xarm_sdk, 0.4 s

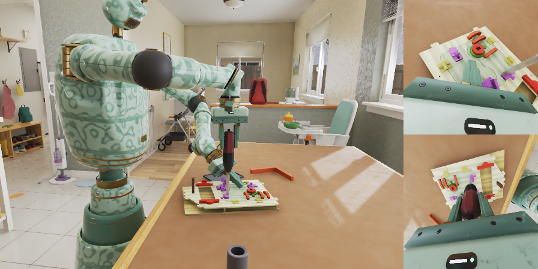R 498 -157 205, 0 1 -100, -96 -27 0, 34. L 538 -75 38, 71 -42 -56, -51 -86 0, 0. Base. Camera 536 -992 410, -15 97 -20, 99 15 0
right.set_servo_cartesian([498.0, -156.6, 205.3, -179.8, 0.5, -74.6])
right.set_gripper_position(264)
left.set_servo_cartesian([538.4, -75.0, 37.7, 179.7, -55.7, -30.4])
left.set_gripper_position(0)
base.move(0.0, 0.0, 0.0)

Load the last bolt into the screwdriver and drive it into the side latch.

right.set_servo_cartesian([498.5, -156.7, 200.7, -180.2, 0.8, -74.6])
right.set_gripper_position(188)
left.set_servo_cartesian([538.2, -74.1, 31.4, 179.5, -54.8, -30.2])
